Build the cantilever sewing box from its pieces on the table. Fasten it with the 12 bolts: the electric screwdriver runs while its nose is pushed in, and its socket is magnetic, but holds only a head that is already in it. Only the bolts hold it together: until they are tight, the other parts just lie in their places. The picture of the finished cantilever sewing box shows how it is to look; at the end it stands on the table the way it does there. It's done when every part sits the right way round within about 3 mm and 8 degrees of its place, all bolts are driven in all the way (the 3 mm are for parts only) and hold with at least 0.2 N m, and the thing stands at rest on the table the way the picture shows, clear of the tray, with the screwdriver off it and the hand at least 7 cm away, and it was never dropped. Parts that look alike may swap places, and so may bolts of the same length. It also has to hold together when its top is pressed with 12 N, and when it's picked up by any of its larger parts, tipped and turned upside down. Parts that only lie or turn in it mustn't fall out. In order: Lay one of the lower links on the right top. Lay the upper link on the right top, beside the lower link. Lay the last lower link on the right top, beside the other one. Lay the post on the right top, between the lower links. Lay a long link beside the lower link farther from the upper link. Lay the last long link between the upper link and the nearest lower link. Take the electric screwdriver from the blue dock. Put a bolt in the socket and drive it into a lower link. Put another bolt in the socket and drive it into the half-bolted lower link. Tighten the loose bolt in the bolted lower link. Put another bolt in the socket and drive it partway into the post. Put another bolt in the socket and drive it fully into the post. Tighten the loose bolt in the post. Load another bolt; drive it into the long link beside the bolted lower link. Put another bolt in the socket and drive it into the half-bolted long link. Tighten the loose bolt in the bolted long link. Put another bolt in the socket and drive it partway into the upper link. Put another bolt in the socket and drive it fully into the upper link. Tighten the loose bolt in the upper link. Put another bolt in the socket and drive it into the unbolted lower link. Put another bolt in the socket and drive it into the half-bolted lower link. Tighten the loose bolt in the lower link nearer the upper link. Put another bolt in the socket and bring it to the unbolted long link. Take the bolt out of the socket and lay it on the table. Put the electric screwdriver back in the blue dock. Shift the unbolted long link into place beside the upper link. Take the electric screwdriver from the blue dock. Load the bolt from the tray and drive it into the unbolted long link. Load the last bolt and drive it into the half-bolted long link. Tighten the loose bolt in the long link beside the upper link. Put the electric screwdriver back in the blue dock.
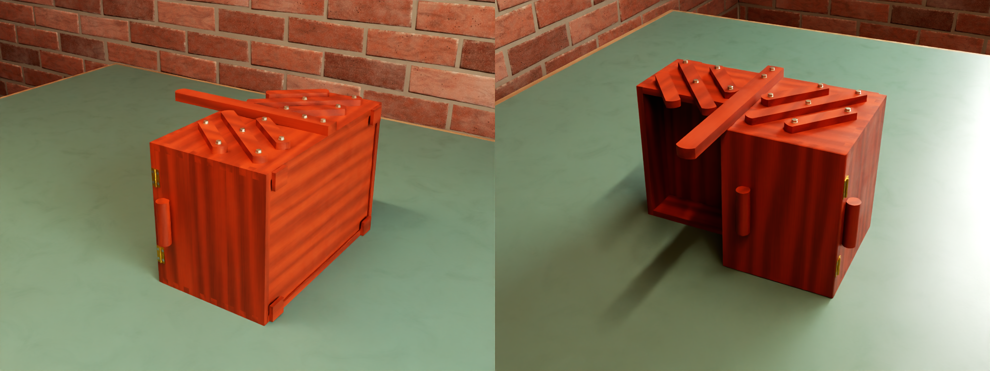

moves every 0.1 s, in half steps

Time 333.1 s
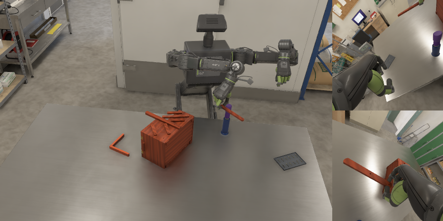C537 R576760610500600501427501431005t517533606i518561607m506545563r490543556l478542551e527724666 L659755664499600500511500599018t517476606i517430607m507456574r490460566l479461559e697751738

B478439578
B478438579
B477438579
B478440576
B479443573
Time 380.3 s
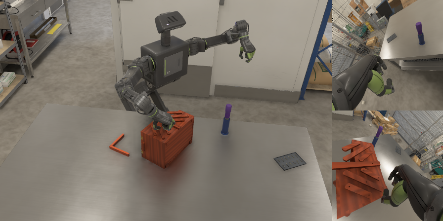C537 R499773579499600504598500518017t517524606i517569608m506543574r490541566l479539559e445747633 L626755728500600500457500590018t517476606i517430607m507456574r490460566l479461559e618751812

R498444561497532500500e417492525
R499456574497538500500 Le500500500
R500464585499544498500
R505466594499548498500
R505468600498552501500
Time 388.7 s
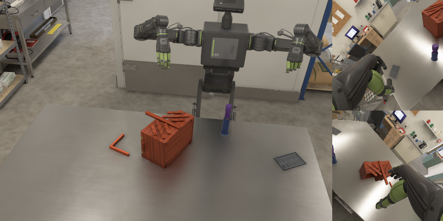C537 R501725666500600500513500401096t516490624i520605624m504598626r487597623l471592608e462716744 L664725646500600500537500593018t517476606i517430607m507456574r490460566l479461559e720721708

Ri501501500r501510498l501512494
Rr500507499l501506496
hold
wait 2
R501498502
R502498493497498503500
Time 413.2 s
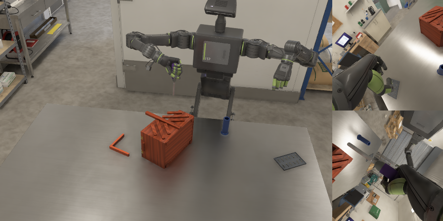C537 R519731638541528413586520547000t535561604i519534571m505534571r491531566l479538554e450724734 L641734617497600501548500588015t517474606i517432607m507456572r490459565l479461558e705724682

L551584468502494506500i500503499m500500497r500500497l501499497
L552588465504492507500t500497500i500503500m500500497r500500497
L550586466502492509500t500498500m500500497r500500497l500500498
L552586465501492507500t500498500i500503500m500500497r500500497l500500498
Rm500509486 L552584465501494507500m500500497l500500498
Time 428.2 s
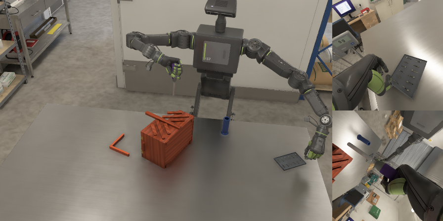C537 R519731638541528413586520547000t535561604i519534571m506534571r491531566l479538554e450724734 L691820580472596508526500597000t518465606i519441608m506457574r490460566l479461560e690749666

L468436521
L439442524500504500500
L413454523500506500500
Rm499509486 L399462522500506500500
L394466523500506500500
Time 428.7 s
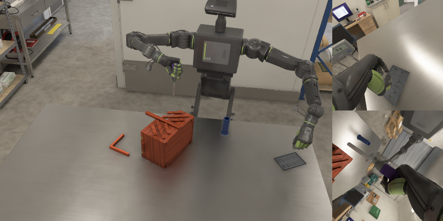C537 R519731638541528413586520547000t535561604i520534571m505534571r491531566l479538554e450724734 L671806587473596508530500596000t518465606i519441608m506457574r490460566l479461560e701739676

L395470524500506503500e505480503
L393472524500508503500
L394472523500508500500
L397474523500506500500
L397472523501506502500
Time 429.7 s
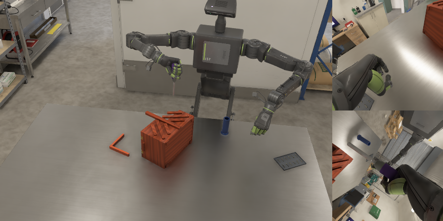C537 R519731638541528413586520547000t535561604i520534571m505534571r491531566l479538554e450724734 L616792598474596512541500591000t518465606i519441608m506457574r490460566l479461560e695735667

L439482514
L458490512501502502500
Ri500510487r500512485 L478490508
hold
hold
L501498502
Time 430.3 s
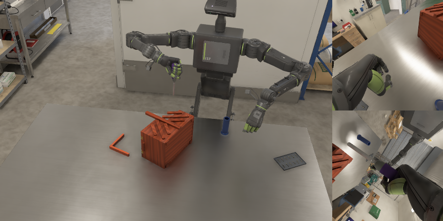C537 R519731638541528413586520547000t535561604i519534571m505534571r491531566l479538554e450723734 L608790600473596513542500591000t518465606i519441608m506457574r490460566l479461560e691734663

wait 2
Rl501501501
hold
B500501500
Rl501500500 B499508498
Rr499511485 B497519496
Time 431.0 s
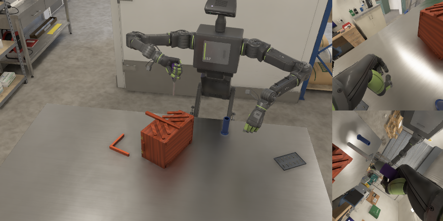C537 R519732638541527413586519547000t535561604i519534571m505534571r491531566l479538555e451723734 L608790600474596513543500591000t518465606i519441608m506457574r490460566l479461560e692734663

B495531494
L511500501498500501500 B493541493
L511500501 B492549492
B491555490
B491559489
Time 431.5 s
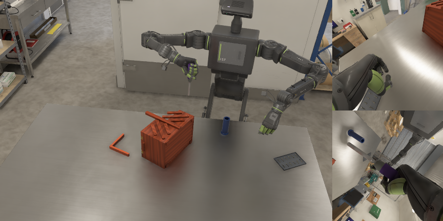C537 R543731637538528412588520544000t535561604i519534571m505534571r491531566l479538555e474723735 L630791596474596513545500589000t518465606i519441608m506457574r490460566l479461560e713734657

B491559489
B491557489
B492552490
B493547492
B494538493
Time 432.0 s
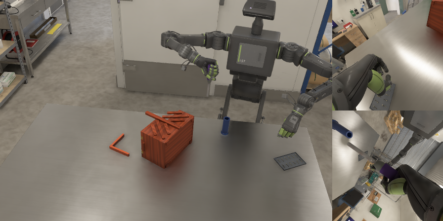C537 R568731635535528410589520541000t535561604i519534571m505534571r491531566l479538555e504723736 L654791591474596514549500587000t518465606i519441608m506457574r490460566l479461560e739734648

B495528495
B497515497
hold
Rm501509486l501499500
hold
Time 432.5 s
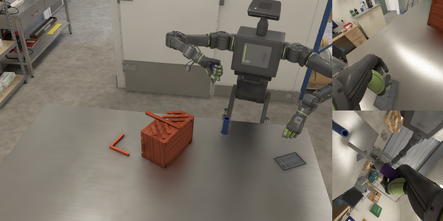C537 R571732635534528410590519540000t535561604i519534571m506534571r491531566l479537555e511723737 L657790590475596514549500587000t518465606i519441608m506457574r490460566l479461560e746734646

hold
Rm500509486
hold
hold
hold
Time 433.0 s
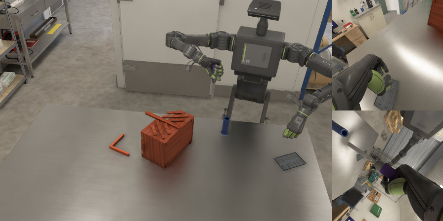C537 R572731634534528410589520540000t535561604i519534571m506534571r491531566l479537555e511723736 L658791590474596514549500587000t518465606i519441608m506457574r490460566l479461560e746734646

Rl501501499
Rr499511485
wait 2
Rm499509486
Rl501500500
R500504503 L501504502
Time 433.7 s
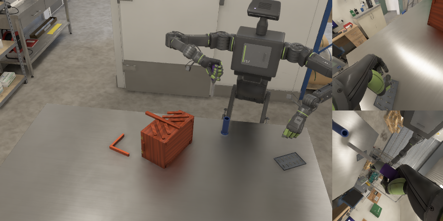C537 R572731635534528410590520540000t535561604i519534571m505534571r491531566l479538554e511723736 L658791590474596514549500587000t518465606i519441608m506457574r490460566l479461560e746734646

R500518503e500522497 L501518502e499522498
R501534502e500540497 L500536503e499542498
R503546503e500552497 L501550504e499554498
R503546503e500552497 L501548502e499554498
R500546503m500509486e502550499 L501546502e499550498
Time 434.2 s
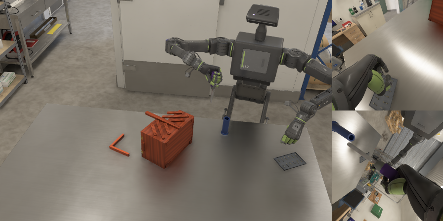C537 R572742635534528410589520540000t535561604i519534571m505534571r491531566l479538554e511734736 L658801590475596514549500587000t518465606i519441608m506457574r490460566l479461560e746745646

R500534503 L500534503e499538498
R501516502l501501501 L500516503
L501504502
hold
hold
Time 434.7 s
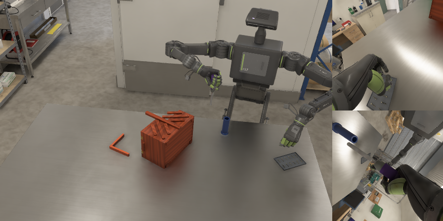C537 R572747634534528410590520540000t535561604i519534571m505534571r491531566l479538555e511739736 L658806590474596514549500587000t518465606i519441608m506457574r490460566l479461560e746750646

Ri501510487
Rl501500500
hold
hold
hold
hold
hold
Rl501499500
hold
Rm501509486
hold
hold
hold
hold
Rl501501500
Rm500509487
hold
hold
Rm499509486
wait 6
Ri500511487
hold
L503500500500502500500
L513506497500512500500
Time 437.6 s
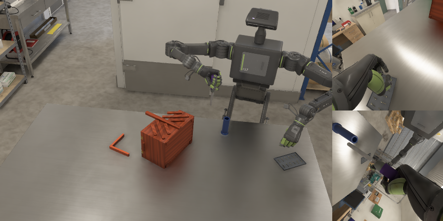C537 R572747634534528410590520540000t535561604i519534571m505534571r491531566l479538555e511739736 L658806590475596514550500587000t518465606i519441608m506457574r490460566l479461560e746750646

Rm500509487 L528516493500522500500
L544528487500534500500
L554536484500544500500
L562542480500550500500e489538496
L565548478500556500500
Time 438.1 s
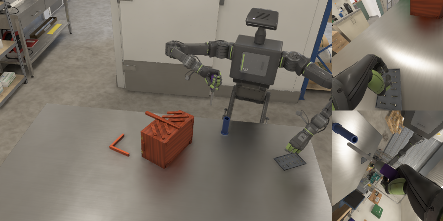C537 R572747635534528410590520540000t535561604i519534571m505534571r491531566l479538555e511739736 L670815586481596522575500566000t518465606i519441608m506457574r490460566l479461560e746754647

L553550485498548501500
R500496503 L532546492498530501500
L516542497500514500500
L506532501
L504518502499502498500
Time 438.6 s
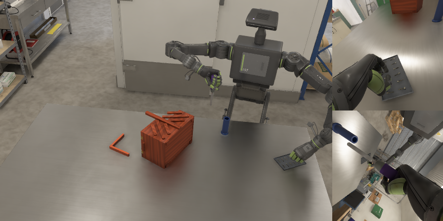C537 R572747635534528410590520540000t535561604i519534571m505534571r491531566l479538555e511739736 L678827584486595527589500545000t518465606i519441608m506457574r490460566l479461560e740762644

hold
hold
Rm501509486
hold
hold
Ri501510487l501500499
hold
hold
Rm500509487
Rl501500500
hold
hold
Rm499509487r500512485
hold
hold
Rl501500501
hold
hold
hold
Rr499512485
hold
hold
Rl501500500
hold
Rm500509487
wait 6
Rl501501499
hold
Rr498511485
hold
Rl501500500
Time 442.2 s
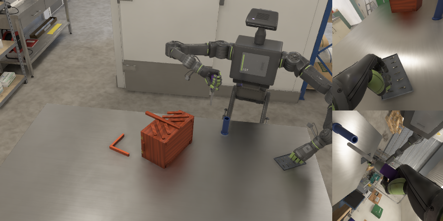C537 R572747635534528410590520540000t535561604i520534571m505534571r491531566l478538554e511739736 L679828584487596526589500545000t518465606i519441608m506457574r490460566l479461560e740763644

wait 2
Rr499512485
hold
Rm501509486r500512485 L500498503
L500500503
L498502504498500501500t500499500i500501500
Ri500511488 L497502505
Rl501500501 L498504507498498501500
Rm500509487 L498506507500498503500
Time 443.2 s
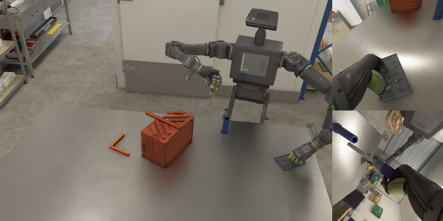C537 R572747635534528410590520540000t535561604i519535571m506534571r491531566l479538555e511739736 L678829585486596525589501546000t518464606i519442608m506457574r490460566l479461560e740763645

L498506507498498504500t500500499i500502499
L496506508t500497498i500504498m500500498r500500498l500500498
L498506510t500496498i501505498m500500497r500500497l500500497
Rm499509486 L499508508498500501500i501504498m500500497
Ri501510487l501500500 L499508506498500504500t500501501i500498501m500500502r500500502l500500502
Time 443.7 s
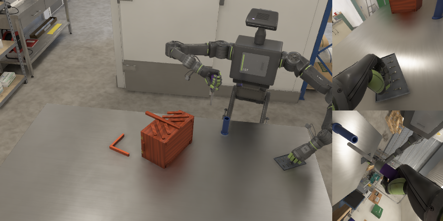C537 R572747635534528410590520540000t535561604i519535571m505534571r491531566l478538555e511739736 L677832586484596524589504546000t518460605i519447606m506457571r490460563l479461557e741764646

L498508504m500500502r500500502l500500502
L500506503m500500502
L500506503m500500501
L498504501
L498502501
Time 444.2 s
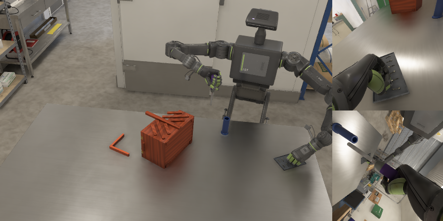C537 R572747635534528410590520540000t535561604i520535571m505534571r491531566l478538555e511739736 L677834587482595524589505546000t518462606i519443608m506457574r490460566l479461559e741766646

L501502502
L501502502
Rm500509486r499511485 L500498503
Lt499501501
hold
Rl501500499 Lt499501501
L501498502t499501501
hold
Rl501500500
hold
Lt499501501
hold
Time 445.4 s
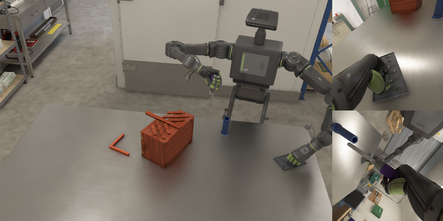C537 R572747635534528410590520540000t535561604i520535571m505534571r491531566l478538554e511739736 L677834587483595524589505546000t517463606i519443608m506457574r490460566l479461559e741766646

L501498502
L503498500500498500500
L501498502t500501501
L498498504
L498498507
L498498507
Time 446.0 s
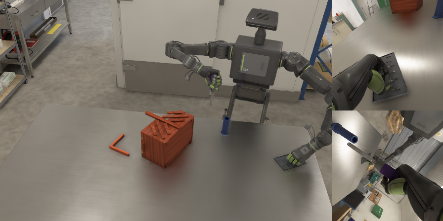C537 R572747635534528410590520540000t535561604i520535571m505534571r491531566l478538554e511739736 L677834587482595524588505547000t517463607i519443608m506457574r490460566l479461559e742766646

Rm501509487 L498498507
L498498507
L498498507
L498498507
Rl501501501 L498498507
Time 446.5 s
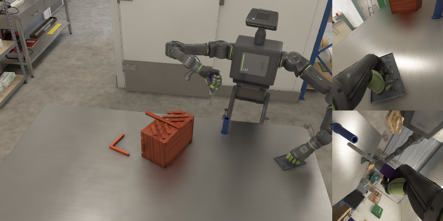C537 R572747635534528410590520540000t535561604i520535571m506534571r491531566l478538554e511739736 L676834588482595524588504547000t517463607i519443608m506457574r490460566l479461559e742766647

L498498507
Rm500509486 L497500505t501500500
hold
Rl501500500 L500502503
Rm499509486 Lt500496500i500504500
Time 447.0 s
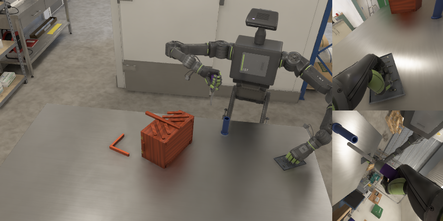C537 R572747635534528410590520540000t535561604i520535571m506534571r491531566l479538555e511739736 L676834589482595524588505547000t518463606i519443608m506457574r490460566l479461559e743766647

hold
Lt499496500i500505500
Lt499497500
Lt500498498i501503498
Lt501493495i502507495m500500498r500500497l500500498
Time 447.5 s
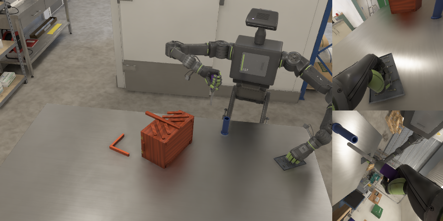C537 R572747635534528410590520540000t535561604i520535571m505534571r491531566l478538555e511739736 L676834589482595524588504547000t518460606i519447608m506457574r490460566l479461559e743766647

Lt502488492i503512492m500500497
Lm500500497l501500497
Lm500500497r500500497
Rl501499499 Lm500500497l501499498
Lm500500497r500500497l500500498
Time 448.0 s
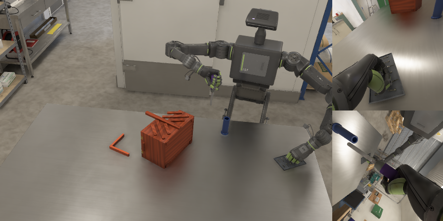C537 R572747635534528410590520540000t535561604i520535571m505534571r491531566l478538555e511739736 L676834589482595524588505547000t518460606i519447608m506457569r490460561l480461556e743766647

Rm500509487 Lm500500497r500500497l500500498
Rl501500500 Lm500500497l500500498
Lm500500497r500499497l500500498
Lm500500497l500499498
Lm500499498
Lr499499499
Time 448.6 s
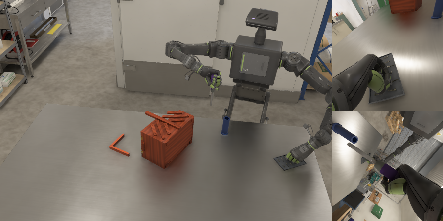C537 R572747635534528410590520540000t535561604i520535571m505534571r491531566l478537554e511739736 L676834589482595524588505547000t518460606i519447608m507456564r490458557l479459552e743766647

Lm500499499l500499499
Rl501501500 Lm500499499r499499499
Lr500499499
Ll500499500
hold
Lr500499500
hold
hold
Rm501509487
hold
hold
hold
hold
hold
Rm500509486
hold
hold
Rm499509487
hold
Rl501500500
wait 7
Rl501499501
Rm500509486
hold
hold
hold
hold
R503496500l501501500
R511494494 L501498502
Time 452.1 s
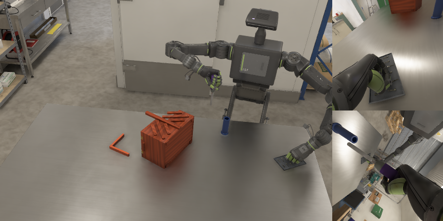C537 R572747634534528410590520540000t535561604i520535571m505534571r491531566l478537555e511739736 L676834589482595524588504547000t518460606i519447608m507455563r490457556l478458551e743766647

R521492488502500499500 L500494503
R535490479500500497500 L500486500
R544488471500500497500l501500499 L498474501
R554486465502500496500 L495456504503496503500
R560484463502500496500 L491446508508488506500
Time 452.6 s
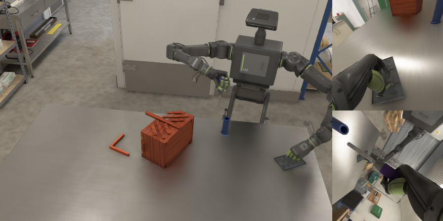C537 R584744626535527410590516540000t535561604i520535571m505534571r491531566l479538554e513738726 L675827589480595525587505549000t518460606i519447608m507455563r490457556l478458551e744764648

R562484462502500496500i500510486r499512485 L483452511513478513500
R560484463501500494500m501509487 L473464514517472517500
R561484460501502494500 L468474518521470519500
R561484457501502494500 L468478518522470521500
R561484457502500496500m500509487 L468480518522468521500
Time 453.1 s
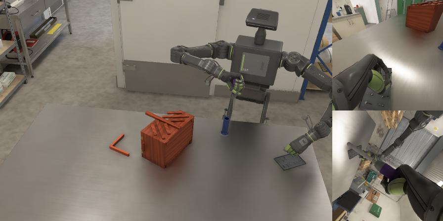C537 R599741615536526410591512540000t535561604i519534571m506534571r491531566l479538554e519734709 L668820593461586533572507569000t518460606i519447608m507455563r490457556l478458551e748762651

R561484460502500496500 L467480520521468522500
R561484460501500494500 L468480521521470522500
R561484460501500494500l501500500e541484446 L468480521521470522500e510494510
R558484460501500494500i501510487 L465482521520472525500
R558482460501500494500 L465484521520474527500
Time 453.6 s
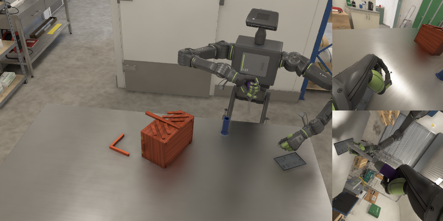C537 R617737602537525411591507540000t535561604i519534571m506534571r491531566l479538554e529730693 L657814598432566533547503588000t518460606i519447608m507455563r490457556l478458551e752761654

R559490462502500493500 L464488522521478529500
R558502463502500493500 L462490523520480530500
R544530471502502493500 L461492525520480533500
R532552482501502492500l501501501 L459492526518482534500e493566529
R516566494501500492500 L459494526517486536500
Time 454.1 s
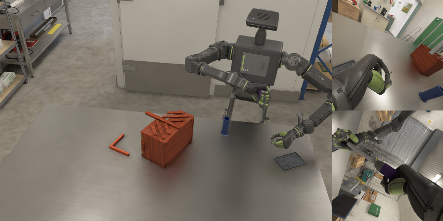C537 R629743593538524411592501540000t535561604i519534571m506534571r491531566l479538554e539735682 L647811603413540529531498595000t518460606i519447608m507455563r490457556l478458551e752771659

R504570502502500493500m499509487 L459496526517486536500e479594546
R501566504501500494500 L459494526516486538500
R501554504l501500500 L464494522517486536500e462594557
R503534503502500499500 L470490517513488528500
R503516503m500509487 L477486513508492519500
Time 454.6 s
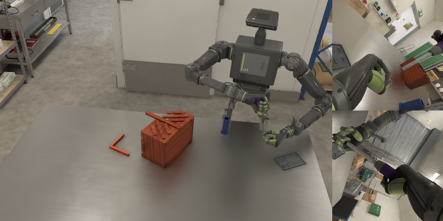C537 R630759593539523411592497540000t535561604i519534571m505534571r491531566l479538555e540749682 L636808609402505520520491598000t518460606i519447608m507455563r490457556l478458551e744794672

R501506504 L485484507505496512500e484526516
R501504504 L493484504
R500502503 L495488504
L497490503
Rl501500499 L498496501
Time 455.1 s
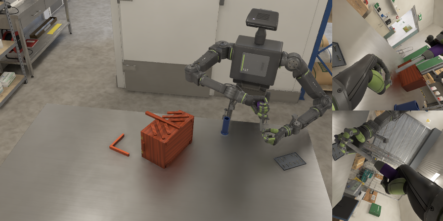C537 R631761593539523411592497540000t535561604i519534571m505534571r491531566l479538555e540750682 L635805609402501520519490598000t518460606i519447608m507455563r490457556l478458551e743796674

hold
hold
Rl501500500
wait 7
Ri501511488r499512486 L498496501499500498500
hold
hold
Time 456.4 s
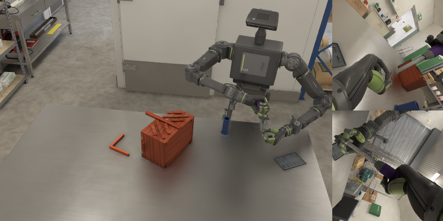C537 R631761593539523411592497540000t535561604i519535571m505534571r491531566l479538554e540750682 L635805609402502520519491598000t518460606i519447608m507455563r490457556l478458551e743796673

hold
hold
L500498503
hold
Ri501510487
Rm501509487
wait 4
Rm500509487
hold
hold
Rl501500501
Rm499509488
hold
hold
Rl501500500
Rm500509487
hold
Lt502487492
hold
Rr499512485l501500499
hold
hold
L498494504
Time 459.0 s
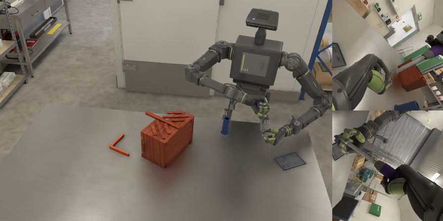C537 R631761593539523411592497540000t535561604i520535571m505534571r491531566l479538554e540750682 L635805609402502520519491598000t518460606i519447608m507455563r490457556l478458551e743796673

L496488508
L495486509
L495486507498500501500
L497488503
hold
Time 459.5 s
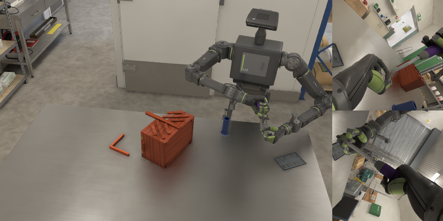C537 R631761593539523411592497540000t535561604i520535571m505534571r491531566l479538554e540750682 L634803610402501519519491598000t518460606i519447608m507455563r490457556l478458551e744795673

L498494501
L498494501
L497492503
L497492503
L498492504
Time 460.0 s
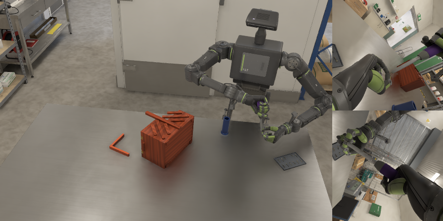C537 R631761593540523411592497540000t535561604i520535571m505534571r491531566l479538554e540750682 L634802610402501519519491598000t518459606i519447608m507455563r490457556l478458551e744794672

L498492504
Rl501501500
hold
hold
R500500503
hold
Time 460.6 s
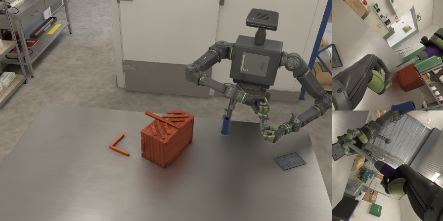C537 R631761593540524411592497540000t535561604i520535571m505534571r491531566l478538554e540749681 L634802610402501520519491598000t517459606i519447608m507455563r490457556l478458551e744794672

hold
Rl501500500
hold
hold
hold
hold
hold
Rl501499500
Rm500509486
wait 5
Rl501501500
hold
hold
hold
hold
Rm500509487 Lt503487492
hold
hold
hold
hold
Ri500510486
hold
hold
